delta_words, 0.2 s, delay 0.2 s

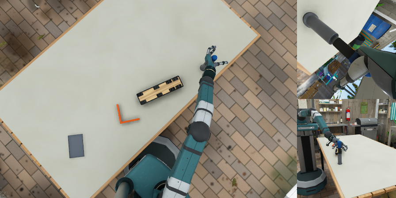R 439 1209 400, 84 25 48, -53 22 82, 96, tips 15 -12 123, 21 102 126, 4 106 125. Base. Camera 1386, 1 99 11, 100 -1 0

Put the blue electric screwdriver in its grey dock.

R left 14 up 9 near 7 ccw 1t500500500i500504498m500500500 B500500500
